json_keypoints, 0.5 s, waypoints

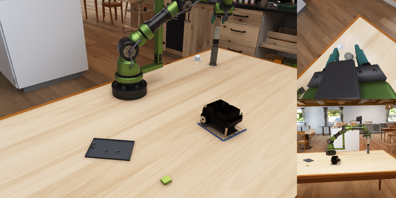R 33 621 261, -54 40 -74, 60 80 0, 52. Camera 875 -647 553, -66 58 -48, 66 75 0
{"arm": {"points": [96.8, 572.9, 350.3, 11.0, 592.2, 261.1, 54.2, 649.7, 261.0]}}

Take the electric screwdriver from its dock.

{"arm": {"points": [95.8, 571.6, 263.0, 10.0, 590.9, 173.8, 53.3, 648.4, 173.7]}}
